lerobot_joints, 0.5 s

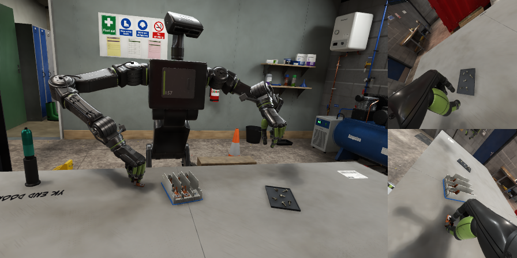R joints 68 61 -96 104 97 -36 -38, 422 -198 27, 0 1 -100, 35 94 0, 0, tips 15 39 125, 16 58 126, 7 44 66, -10 42 59, -21 41 53. L joints 35 63 -31 124 43 -88 57, 455 315 174, 0 0 -100, -97 -25 0, 11, tips 15 -28 125, 15 -65 126, 6 -44 74, -10 -40 65, -22 -39 59. Torso joints 402. Base. Camera 1237 -176 441, -94 22 -25, 21 98 6
{"right_j1.pos": 68.4, "right_j2.pos": 60.7, "right_j3.pos": -96.2, "right_j4.pos": 103.6, "right_j5.pos": 96.6, "right_j6.pos": -36.1, "right_j7.pos": -38.1, "right_grip.pos": 0, "right_thumb_x.pos": 14.9, "right_thumb_y.pos": 38.6, "right_thumb_z.pos": 124.6, "right_index_x.pos": 15.7, "right_index_y.pos": 57.8, "right_index_z.pos": 125.8, "right_middle_x.pos": 6.8, "right_middle_y.pos": 44.1, "right_middle_z.pos": 65.8, "right_ring_x.pos": -9.6, "right_ring_y.pos": 41.5, "right_ring_z.pos": 58.6, "right_little_x.pos": -21.3, "right_little_y.pos": 40.5, "right_little_z.pos": 53.0, "left_j1.pos": 35.4, "left_j2.pos": 62.8, "left_j3.pos": -31.1, "left_j4.pos": 124.3, "left_j5.pos": 43.4, "left_j6.pos": -88.4, "left_j7.pos": 56.9, "left_grip.pos": 12, "left_thumb_x.pos": 15.4, "left_thumb_y.pos": -28.0, "left_thumb_z.pos": 124.6, "left_index_x.pos": 15.0, "left_index_y.pos": -65.3, "left_index_z.pos": 125.5, "left_middle_x.pos": 6.2, "left_middle_y.pos": -43.6, "left_middle_z.pos": 74.2, "left_ring_x.pos": -9.5, "left_ring_y.pos": -40.2, "left_ring_z.pos": 65.5, "left_little_x.pos": -21.6, "left_little_y.pos": -39.2, "left_little_z.pos": 59.0, "t1.pos": 401.7, "forward.pos": 0.0, "left.pos": 0.0, "turn_left.pos": 0.0}

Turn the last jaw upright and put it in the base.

{"right_j1.pos": 74.5, "right_j2.pos": 61.7, "right_j3.pos": -95.7, "right_j4.pos": 109.7, "right_j5.pos": 90.4, "right_j6.pos": -39.2, "right_j7.pos": -22.8, "right_grip.pos": 0, "right_thumb_x.pos": 15.8, "right_thumb_y.pos": 46.8, "right_thumb_z.pos": 121.8, "right_index_x.pos": 16.7, "right_index_y.pos": 50.2, "right_index_z.pos": 123.5, "right_middle_x.pos": 6.8, "right_middle_y.pos": 44.0, "right_middle_z.pos": 66.0, "right_ring_x.pos": -9.8, "right_ring_y.pos": 41.0, "right_ring_z.pos": 58.9, "right_little_x.pos": -20.8, "right_little_y.pos": 39.8, "right_little_z.pos": 53.6, "left_j1.pos": 34.9, "left_j2.pos": 62.8, "left_j3.pos": -31.3, "left_j4.pos": 124.2, "left_j5.pos": 43.0, "left_j6.pos": -87.8, "left_j7.pos": 57.0, "left_grip.pos": 12, "left_thumb_x.pos": 15.4, "left_thumb_y.pos": -27.7, "left_thumb_z.pos": 124.7, "left_index_x.pos": 14.9, "left_index_y.pos": -65.8, "left_index_z.pos": 125.5, "left_middle_x.pos": 6.1, "left_middle_y.pos": -43.7, "left_middle_z.pos": 74.4, "left_ring_x.pos": -9.5, "left_ring_y.pos": -40.3, "left_ring_z.pos": 65.5, "left_little_x.pos": -21.5, "left_little_y.pos": -39.2, "left_little_z.pos": 59.1, "t1.pos": 405.6, "forward.pos": -0.1, "left.pos": 0.2, "turn_left.pos": 0.0}
